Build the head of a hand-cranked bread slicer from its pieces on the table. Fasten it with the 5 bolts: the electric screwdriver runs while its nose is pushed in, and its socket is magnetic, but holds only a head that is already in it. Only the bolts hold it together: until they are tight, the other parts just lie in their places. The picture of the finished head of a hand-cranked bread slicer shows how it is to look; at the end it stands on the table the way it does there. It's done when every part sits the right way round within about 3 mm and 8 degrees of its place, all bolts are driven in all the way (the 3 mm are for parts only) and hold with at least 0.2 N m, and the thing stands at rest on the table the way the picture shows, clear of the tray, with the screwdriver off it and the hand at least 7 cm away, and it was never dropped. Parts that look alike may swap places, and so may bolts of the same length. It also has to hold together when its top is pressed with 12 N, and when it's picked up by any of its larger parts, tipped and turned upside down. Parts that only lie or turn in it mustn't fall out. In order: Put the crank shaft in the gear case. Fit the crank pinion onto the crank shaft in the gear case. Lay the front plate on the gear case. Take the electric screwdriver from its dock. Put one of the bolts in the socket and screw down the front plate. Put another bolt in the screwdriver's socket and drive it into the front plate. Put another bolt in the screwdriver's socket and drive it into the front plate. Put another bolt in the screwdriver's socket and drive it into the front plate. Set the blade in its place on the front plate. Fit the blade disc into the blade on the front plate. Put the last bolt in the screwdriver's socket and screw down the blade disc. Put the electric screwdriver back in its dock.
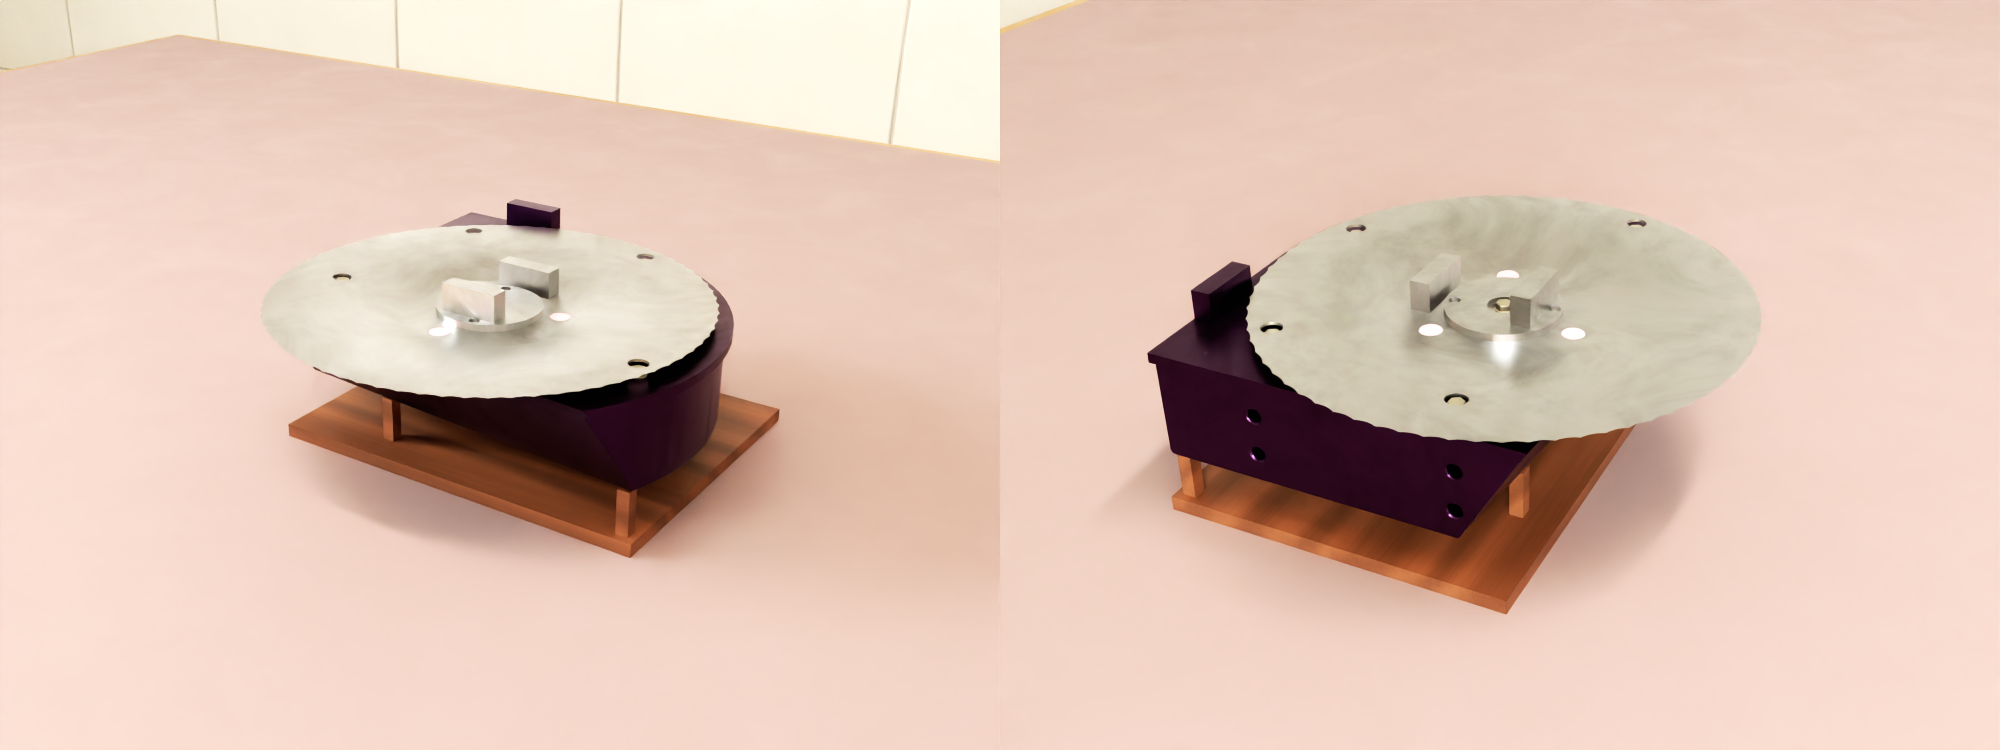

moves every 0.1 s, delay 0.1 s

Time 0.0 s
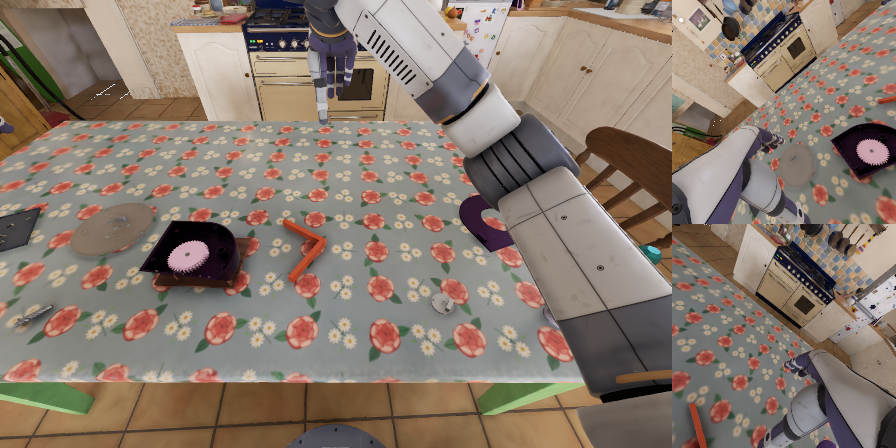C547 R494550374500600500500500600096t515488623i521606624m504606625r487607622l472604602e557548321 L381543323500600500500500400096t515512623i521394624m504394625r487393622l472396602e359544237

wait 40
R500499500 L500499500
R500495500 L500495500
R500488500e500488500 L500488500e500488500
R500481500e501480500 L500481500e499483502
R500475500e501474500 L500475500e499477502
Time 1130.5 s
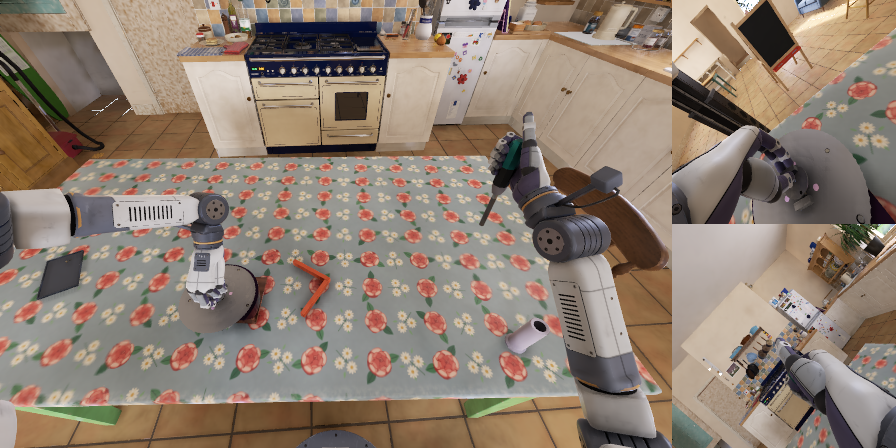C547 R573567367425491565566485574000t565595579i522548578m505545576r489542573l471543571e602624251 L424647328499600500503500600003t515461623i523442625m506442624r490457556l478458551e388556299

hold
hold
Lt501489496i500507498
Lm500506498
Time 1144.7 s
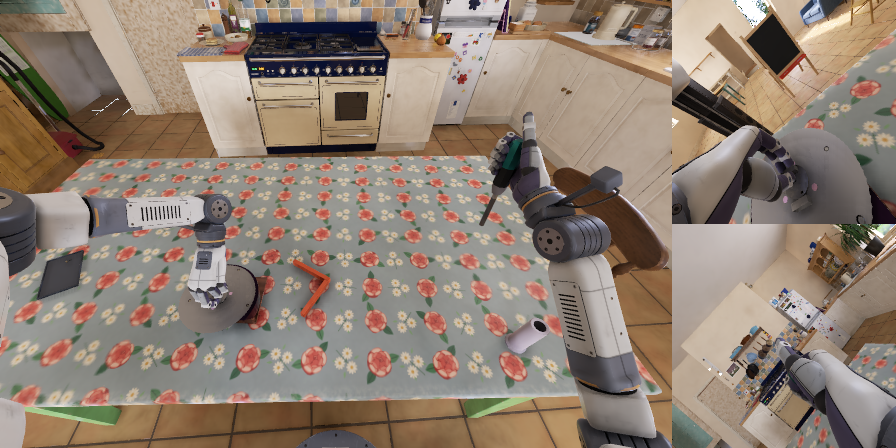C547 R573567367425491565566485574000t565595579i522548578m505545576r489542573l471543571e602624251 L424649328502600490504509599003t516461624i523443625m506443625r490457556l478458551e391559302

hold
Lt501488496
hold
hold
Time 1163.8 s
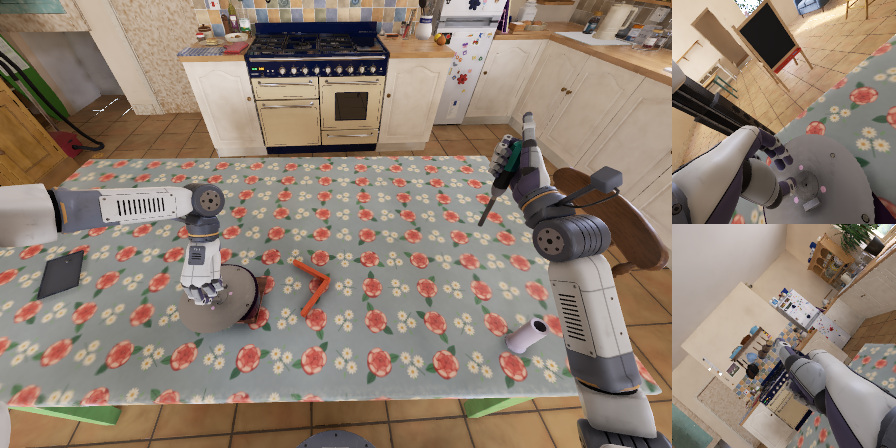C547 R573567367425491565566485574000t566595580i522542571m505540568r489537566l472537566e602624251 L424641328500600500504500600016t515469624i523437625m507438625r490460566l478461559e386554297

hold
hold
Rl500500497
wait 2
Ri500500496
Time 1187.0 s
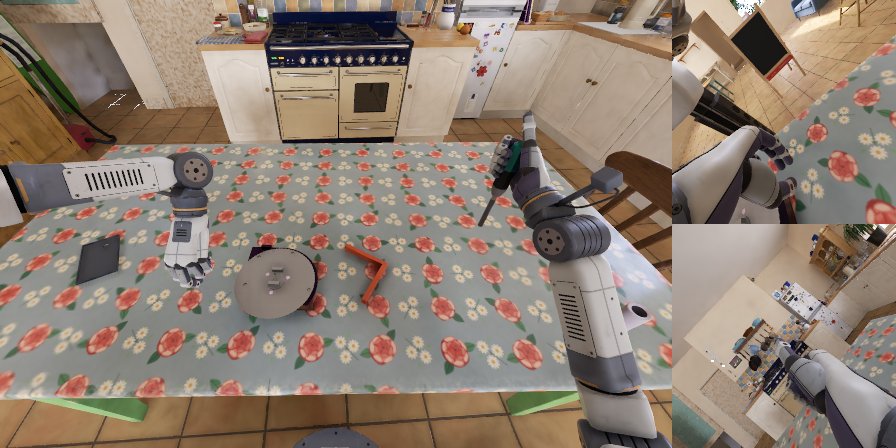C547 R573567367425491565566485574000t566595580i522541570m505539567r489537565l473537565e606624251 L424622328500600500504500600016t515469624i523437625m507438625r490460566l478461559e386546294

B499567501
B499570501
B500572501
B500573501
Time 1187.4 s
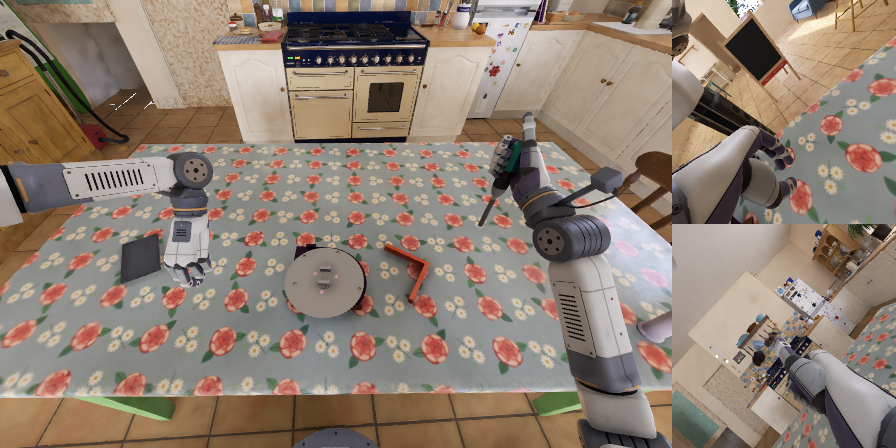C547 R573567367425490565566485574000t566595580i522541570m505539567r489537565l473537565e606624251 L424622328500600500504500600016t515469624i523437625m507438625r490460566l478461559e387546294

B499574501
B499575501
B499573501
B499573501
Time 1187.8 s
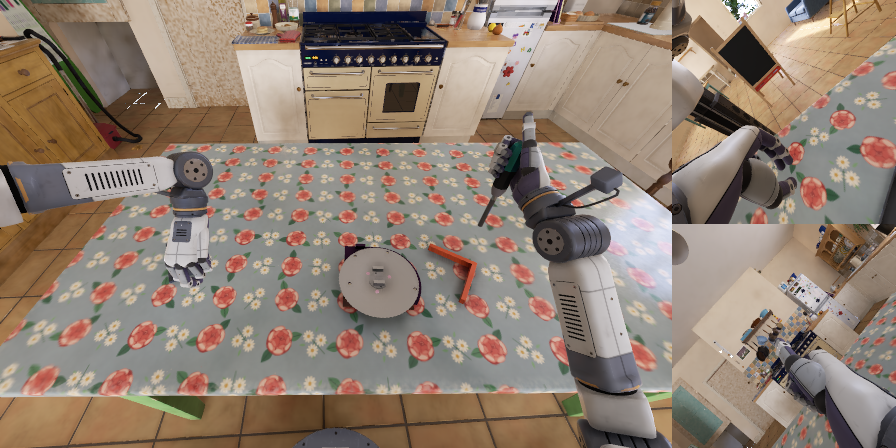C547 R573567367425490565566485574000t566595580i522541570m505539567r489537565l473537565e606624251 L424622328500600500504500600016t515469624i523437625m507437625r490460566l478461559e387546294

B500570501
B500568501
B499565501
B500562500
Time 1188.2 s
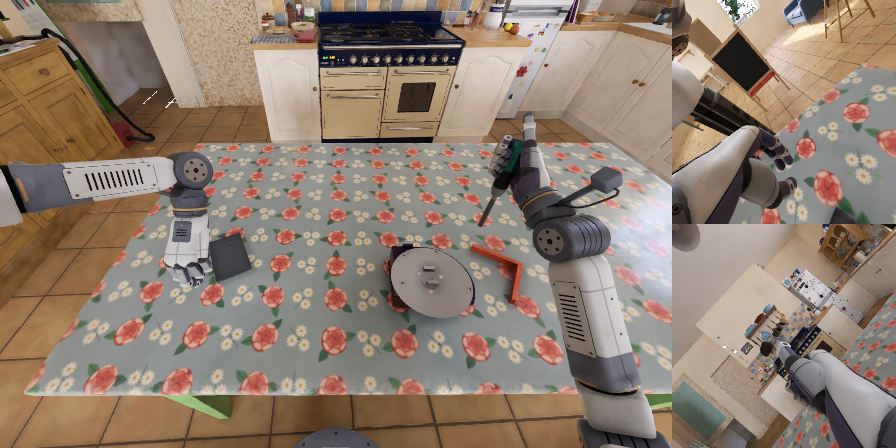C547 R573567367425491565566485574000t566595580i522541570m505539567r489537565l473537565e606624251 L424622328500600499504501600016t515469624i523437625m507438625r490460566l478461559e387546294

B500559500
B499554501
R501500500 B500549501
B500544501
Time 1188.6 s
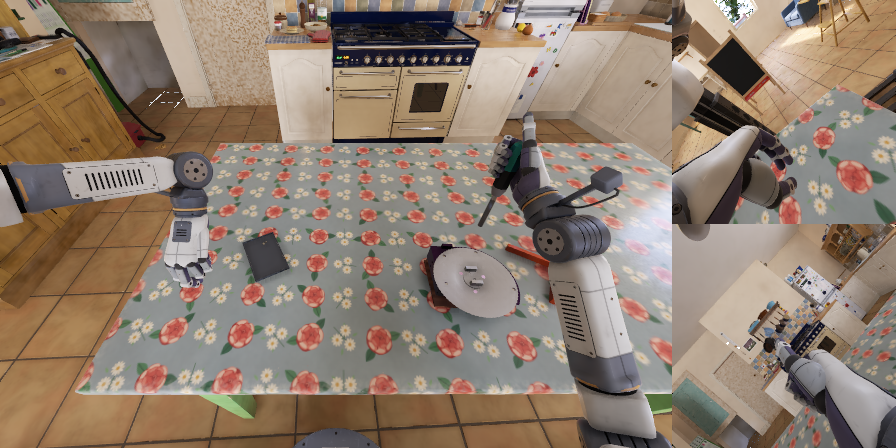C547 R573567367425491565566485574000t566595580i522541570m505539567r489537565l473537565e605624251 L424622328500600500504500600016t515469624i523437625m507437625r490460566l478461559e386546294

B500539500
B500533500
B500527500
B500521501
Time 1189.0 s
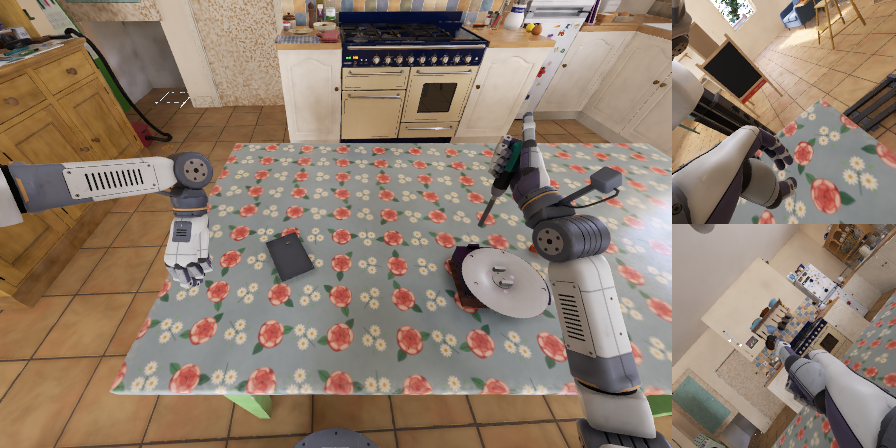C547 R573567367425491565566485574000t566595580i522541570m505539567r489537565l473537565e604624251 L424622328500600500504500600016t515469624i523437625m507437625r490460566l478461559e385546294

B500515501
B500509500
hold
hold
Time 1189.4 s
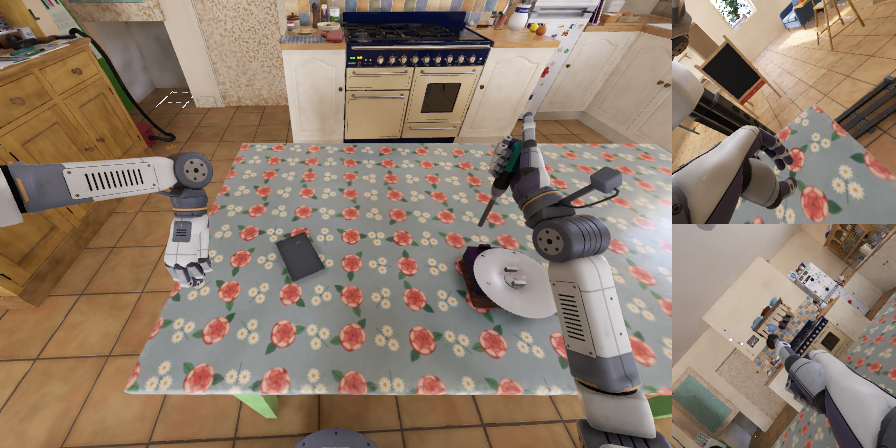C547 R573567367425491565566485574000t566595580i522541570m505539567r489537565l473537565e603624251 L424622328500600500504500600016t515469624i523437625m507438625r490460566l478461559e384546294

hold
hold
hold
hold
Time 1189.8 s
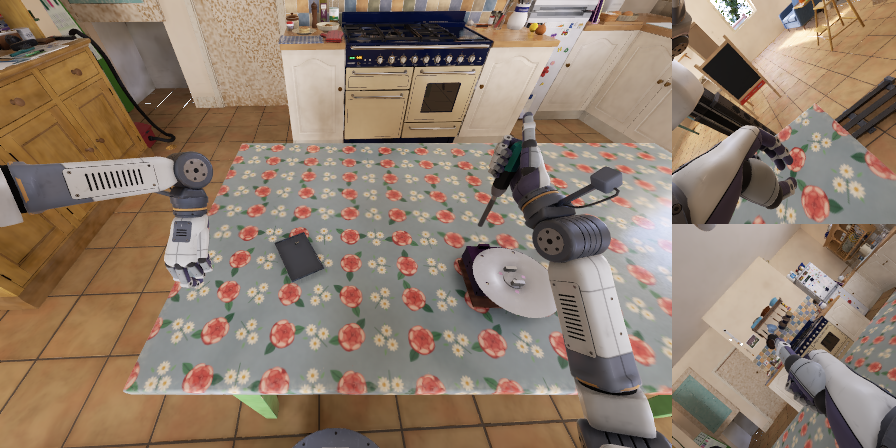C547 R573567367425491565566485574000t566595580i522541570m505539567r489537565l473537565e602624251 L424622328500600500504500600016t515469624i523437625m507437625r490460566l478461559e383546294

hold
hold
hold
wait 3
Lt500503501i500496501m500501499
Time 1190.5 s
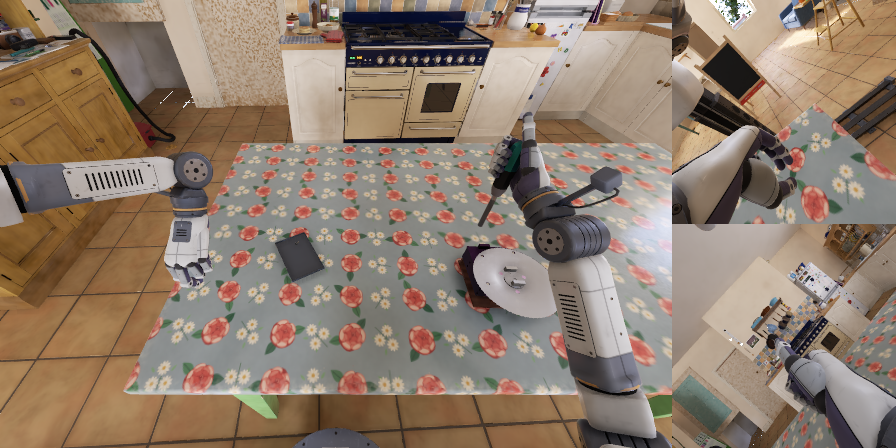C547 R573567367425491565566485574000t566595580i522541570m505539567r489537565l473537565e602624251 L424622328500600500504500600016t515469624i523437625m507438625r490460566l478461559e383546294

Lt499513503i499484503m499511490
Lt500528502i498469501m498518473
Lt500536499i495465498m499517459
Lt501531497i495473496m500508465
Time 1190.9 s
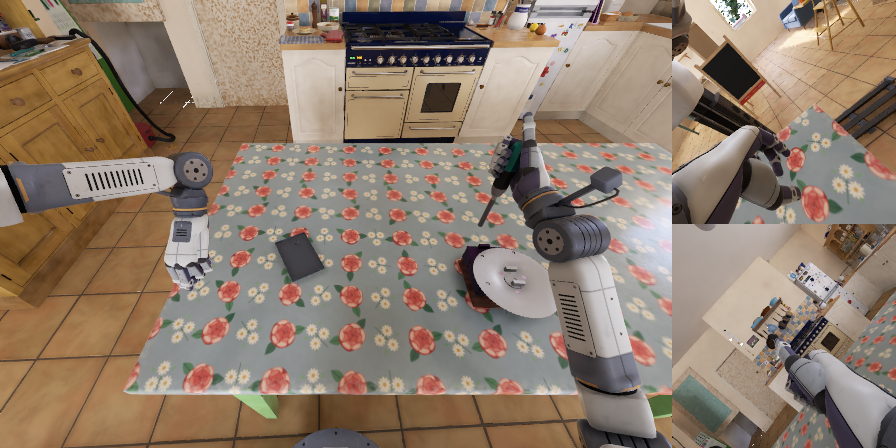C547 R573567367425491565566485574000t566595580i522541570m505539567r489537565l473537565e602624251 L424622328500600500504500600038t515487627i522415628m505453606r490460566l478461559e383546294

Li494486496m501502480
Lt500508498m501501492
Lm501500495
hold
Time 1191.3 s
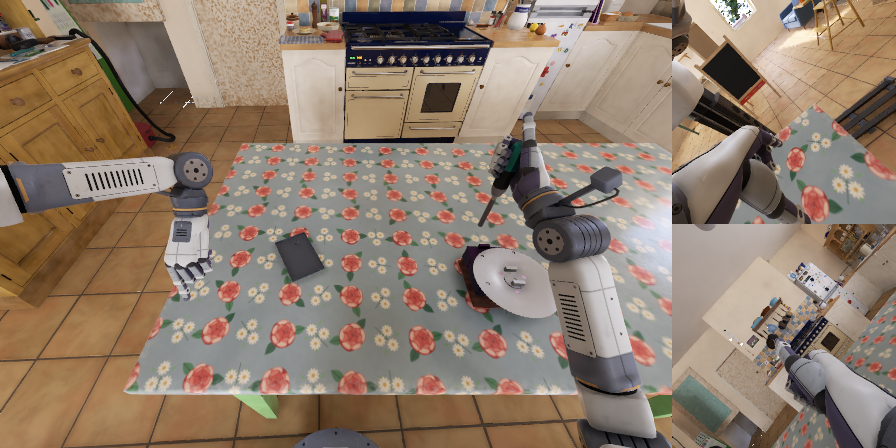C547 R573567367425491565566485574000t566595580i522541570m505539567r489537565l473537565e602624251 L424622328500600500504500600069t515512623i516398625m506458578r490460566l478461559e383546294

hold
Lm500499499
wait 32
L502500502
L510499508503498501500
L519498517505495502500
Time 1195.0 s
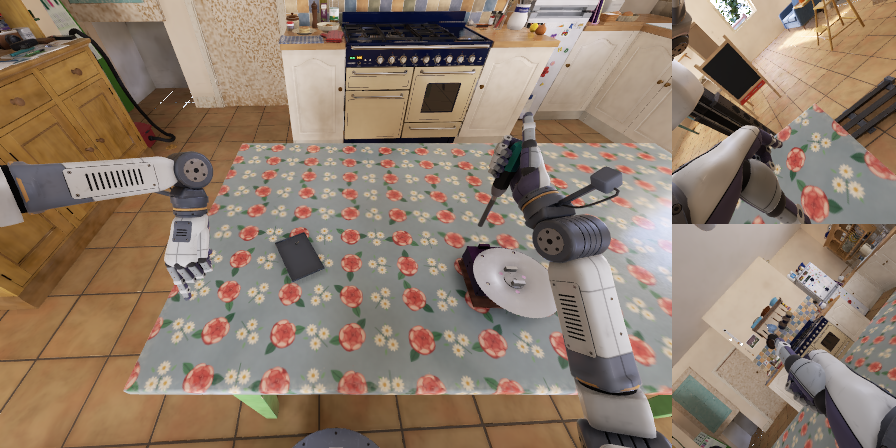C547 R573567367425491565566485574000t566595580i522541570m505539567r489537565l473537565e602624251 L424622328500600500504500600070t515512623i516399625m506456574r490460566l478461559e383546294

L528497527508492502500
L534497536510489502500e525497521
L533498542511486502500
L531498545511482501500t500494501i500506500
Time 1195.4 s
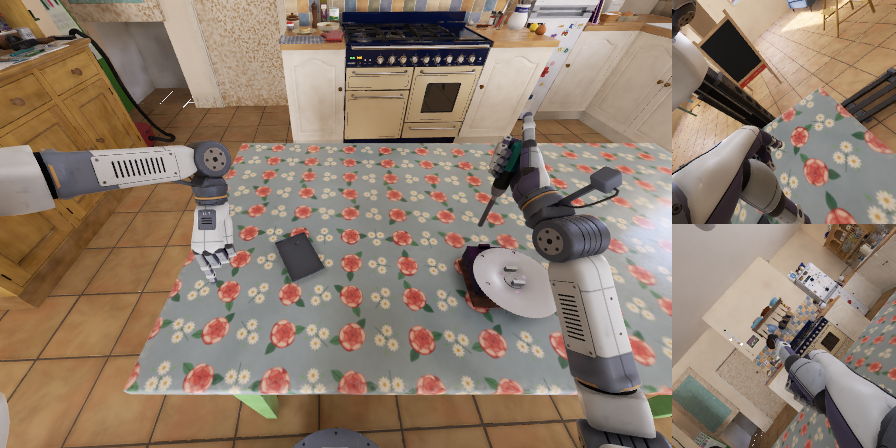C547 R573567367425491565566485574000t566595580i522541570m505539567r489537565l473537565e602624251 L435621339497599510493490599070t515512623i516399625m506456574r490460566l478461559e391545301

L529499545510478499500t500488501i500511500e525501517
L529500543509474497500t500486501
L529503540507470496500t500488498i499510491
L529506537504467494500t500489492i500512483
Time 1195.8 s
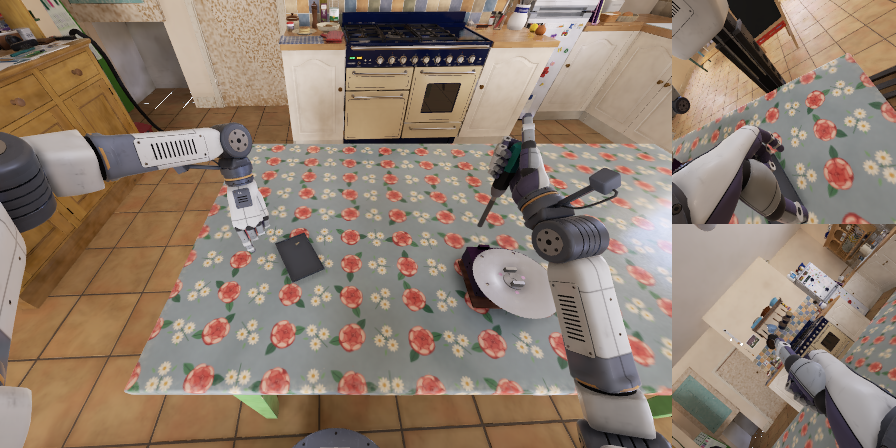C547 R573567367425490565566485574000t566595580i522541570m505539567r489537565l473537565e602624251 L448622359492597522463477590054t515501624i516409625m506456574r490460566l478461559e402547309

L526510531500466493500t501487483i501511483e517514509
Re500502502 L522514524496466492500i501510490
L518518518493466491500t500489489i501510497e512519505
Re501505503 L514524512489467491500t500490496i501512500
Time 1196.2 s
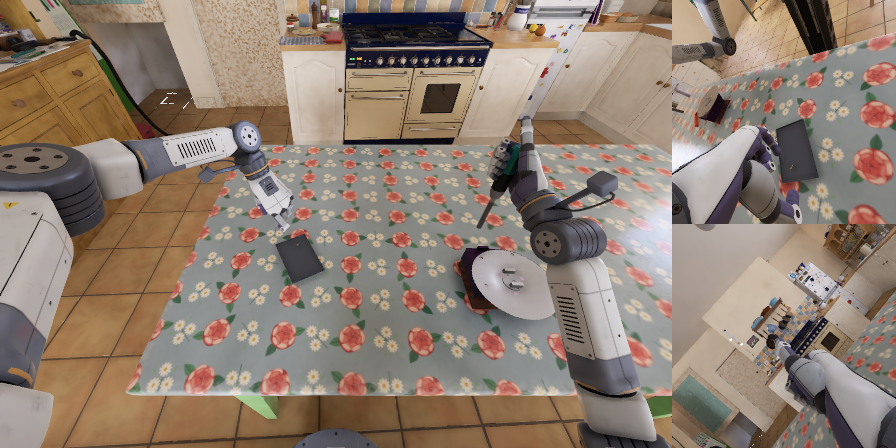C547 R573568367425491565566485574000t566595580i522541570m505539567r489537565l473537565e602624250 L459626372490598517424482562031t517486610i516423608m506456574r490460566l478461559e410554313

Ri500500496 L512527507487468492500t501490499i502512500e508524502
L510534501484470493500t501490500i500505500
L509531499485474493500i501505500
L508534494487479494500i500502500e502533496
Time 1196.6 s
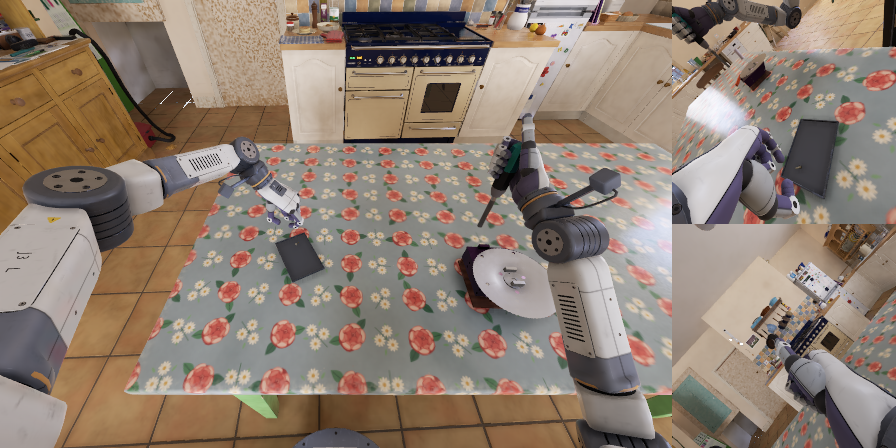C547 R573567367425491565566485574000t566595580i522541570m505539567r489537565l473537565e602624251 L465636374498600495402500522013t517474607i518437608m506456574r490460566l478461559e414564314

L504528495492487496500t500501499i501503499
L501521498t501495496i502510495m500500497r500500498l501500499
L500511499t501487493i503516491r500500497l501500497
Lt502485493i503515492m500500497
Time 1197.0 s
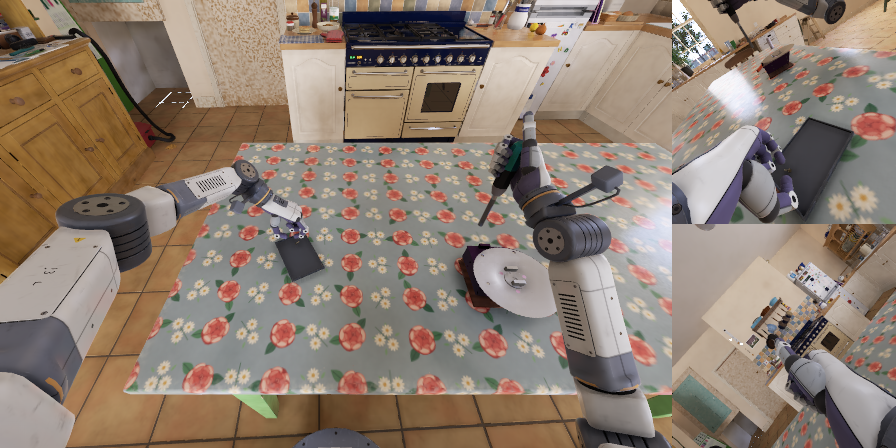C547 R573566367425491565566485574000t566595580i522541570m505539567r489537565l473536565e602624251 L468647372507598482400507501007t517470606i519441607m506456574r490460566l479461559e416573313

Lt500501502i498492504m500500502r500500502l500500502
Lr500500502l500500502
Lr500500502
Lt499503502l500500501
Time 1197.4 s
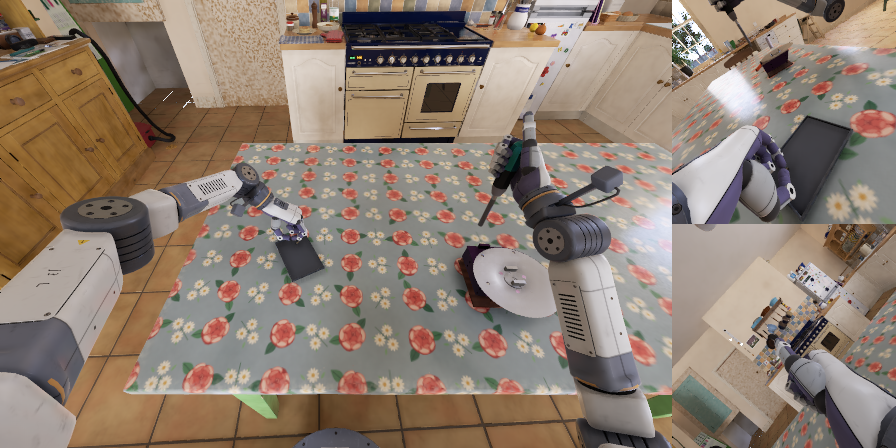C547 R573566367425491565566485574000t566595580i522541570m505539567r489537565l473536565e602624251 L468648372507598482400507502000t518464604i519443606m506456573r490460565l479461559e416574313

hold
Lt500501501
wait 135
L502501501
L506504504500501500500
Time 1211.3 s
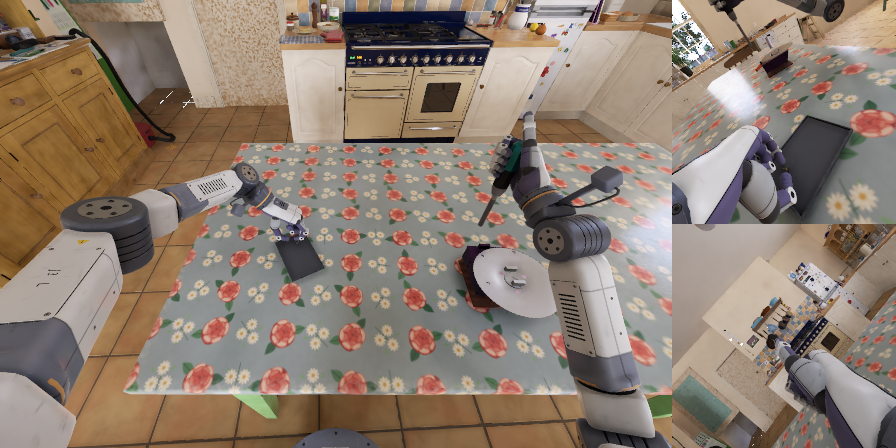C547 R573566367425491565566485574000t566595580i522541570m505539567r489537565l473536565e602624251 L468648372507598482400507502004t518467606i518439607m506456574r490460566l479461560e416574313

L509507505500502500500
L509508504
L507508503500501501500
L504508501
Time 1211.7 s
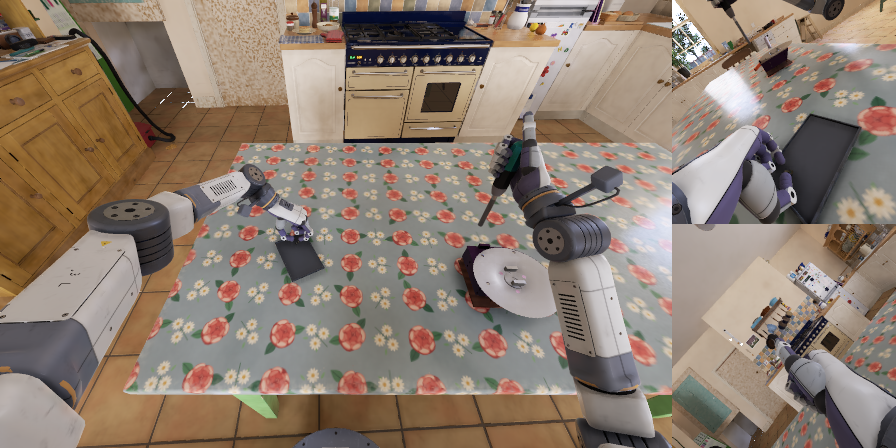C547 R573567367425491565566485574000t566595580i522541570m505539567r489537565l473536565e602624251 L471651374506598482400507504004t518467606i518439607m506456574r490460566l479461560e423576314

L501507500500501500500
hold
hold
hold
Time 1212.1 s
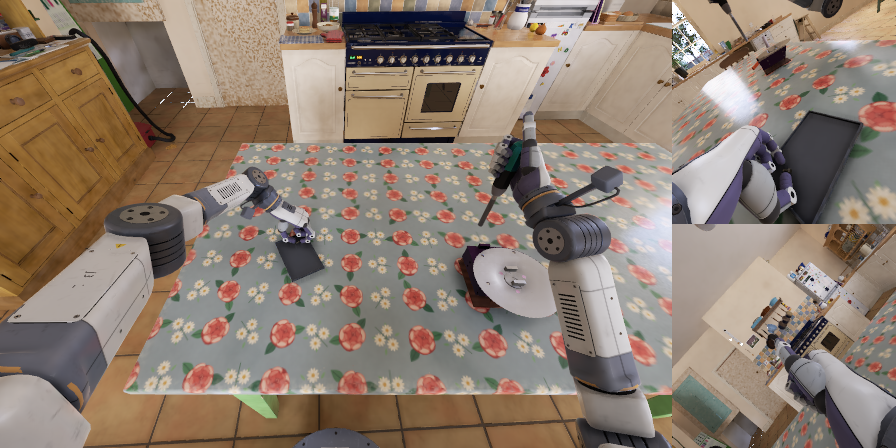C547 R573566367425491565566485574000t566595580i522541570m505539567r489537565l473536565e602624251 L472653374506598482400507505004t518467606i518439607m506456574r490460566l479461560e427579315

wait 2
L500500500
L500501500
L500502500
L500503500
L500504500
hold
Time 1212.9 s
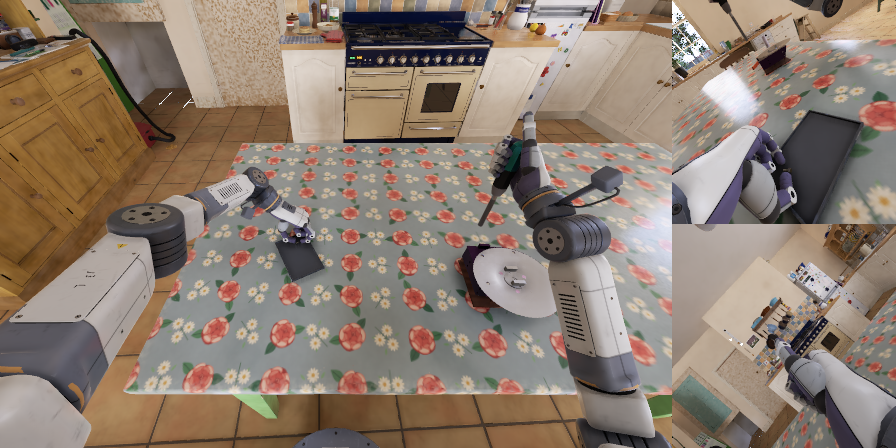C547 R573566367425491565566485574000t566595580i522541570m505539567r489537565l473536565e602624252 L471654375506598482400507505004t518467606i518439607m506456574r490460566l479461560e428579315

Lt499498501i500502501
L500504499t499498500i500502500l500500499
Lt500495499i501504498m500500497r500500497l500500498
Lt500494498i501505497l500500497
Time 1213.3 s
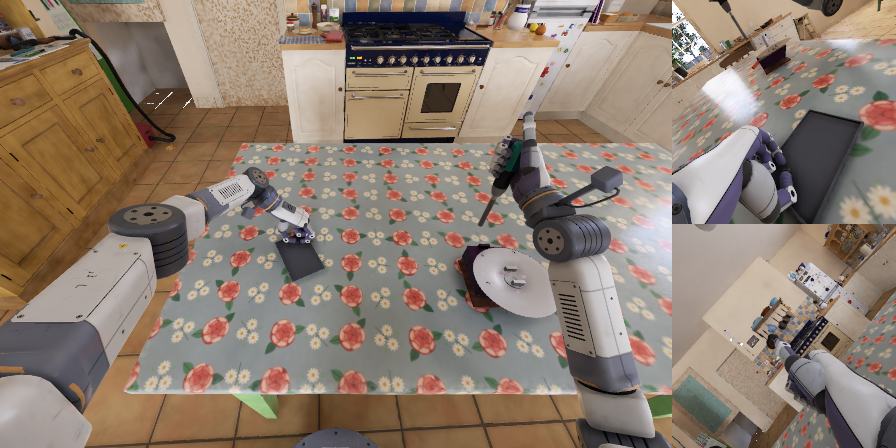C547 R573566367425491565566485574000t566595580i522541570m505539567r489537565l473536565e602624252 L471654375506598482400507505002t518466606i518440608m506456574r490460566l479461560e428579315

Lt500497499i501503498m500500497r500500497l501500497
Lt499498500i500502500m500500497r500500497
Lt499499501i500502500m500500497l501499498
Lm500500497r500500497l500500498
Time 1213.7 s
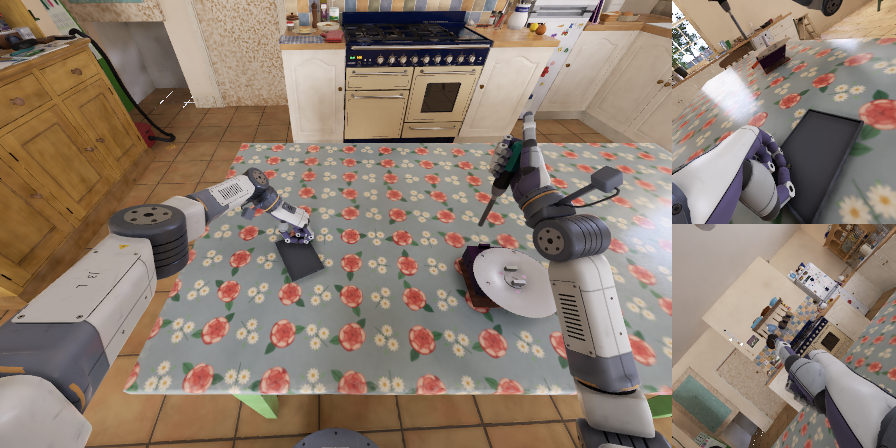C547 R573566367425491565566485574000t566595580i522541570m505539567r489537565l473536565e602624251 L471654375506598482400507505000t519461603i519444606m506456570r490460562l479461556e428579315

L501503500t500498500i500502499m500500497l500500498
Lt500498500i500503500m500500497r500499497l500500498
Li500502500m500500497l500499498
L500504499t500499501m500500497r500499498l500499498
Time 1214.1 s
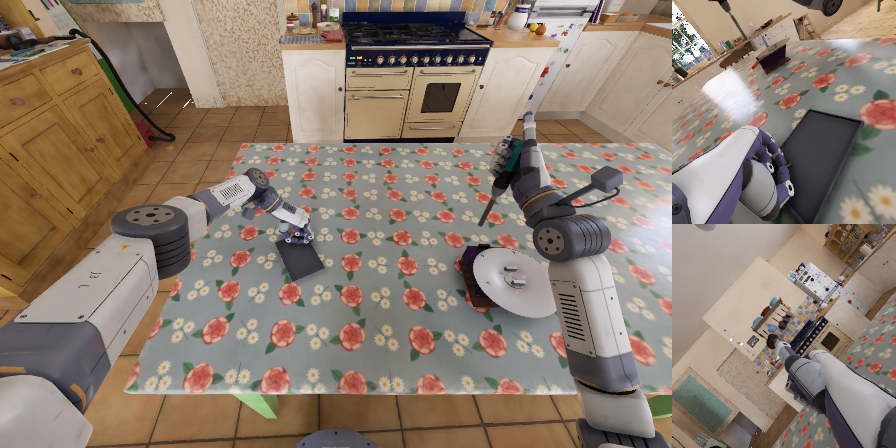C547 R573566367425491565566485574000t566595580i522541570m505539567r489537565l473536565e602624252 L472654375506598482400507505000t518459604i519446606m507456566r490460559l479460554e429580315

Lt500500501i500501500m500499498r500499498
Lt500498500i501502499l500499499
Lt500497500i501503499r500499499
Lr500499499
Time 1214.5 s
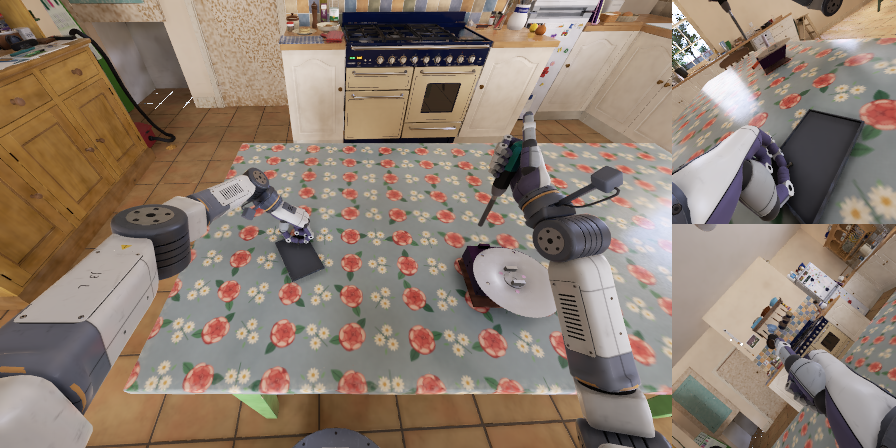C547 R573566367425491565566485574000t566595580i522541570m505539567r489537565l473536565e602624252 L472654375506598482400507505000t518459604i519446606m507455563r490458557l479459552e429580315

hold
L500504499i500504498m500500499
hold
Le506536487
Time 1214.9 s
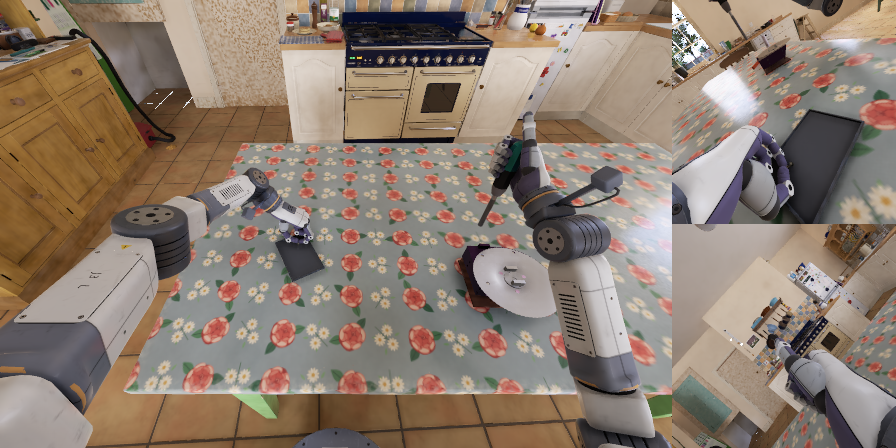C547 R573566367425491565566485574000t566595580i522541570m505539567r489537565l473536565e602624252 L472654375506598482400507505000t518459604i519446607m507455563r490458556l479459551e429580315

hold
L496502500t500496499i501504498
L492496501t500495498
L495493500
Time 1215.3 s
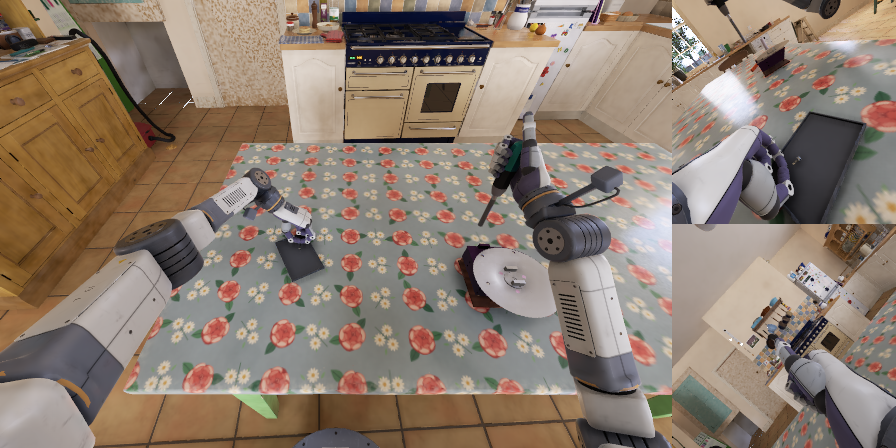C547 R573566367425491565566485574000t566595580i522541570m505539567r489537565l473536565e602624251 L473654375506598482400508506000t518459605i519447606m507455562r490457556l479459551e429587312

L499489500i501504498
L500501500t501495498
hold
hold
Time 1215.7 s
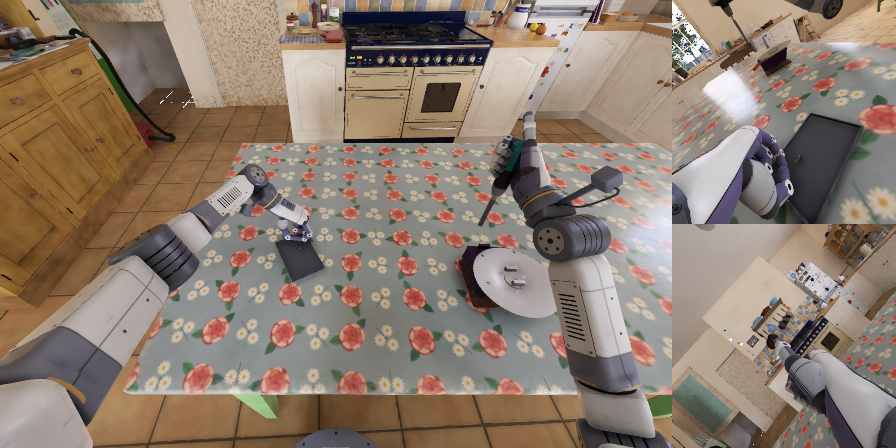C547 R573566367425491565566485574000t566595580i522541570m505539567r489537565l473536565e602624251 L471652375506598482400507505000t518458605i520447606m507455562r490457556l479459551e428588312

Li500505498
hold
hold
Lt501494497
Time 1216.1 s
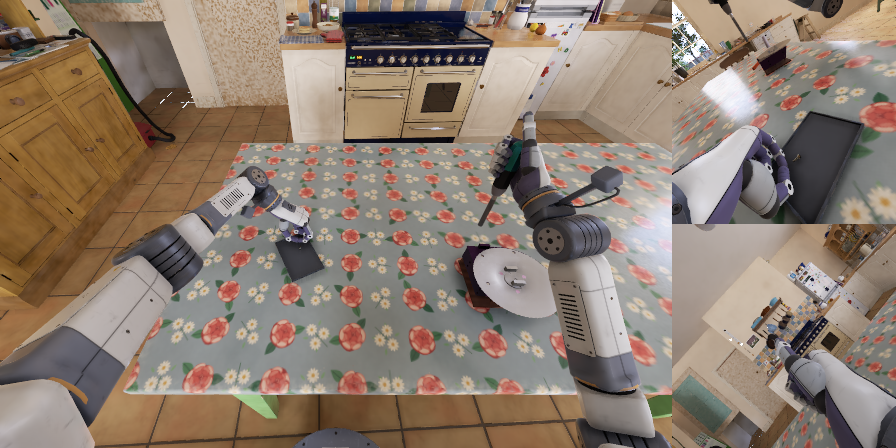C547 R573566367425491565566485574000t566595580i522541570m505539567r489537565l473536565e602624251 L472653375506598482400507505000t518458605i520448607m507455562r490457556l479459551e428588312

Lt501495497i501504498m500500501
L500499499t500500499i500500499m500501505r500501502l501501503
L500498499t500507501i499493501m500502508r500502507l501502507
Lt500509502i499491501m500500507r500502509
L499496500t500508501i499493501m500499505l500501503
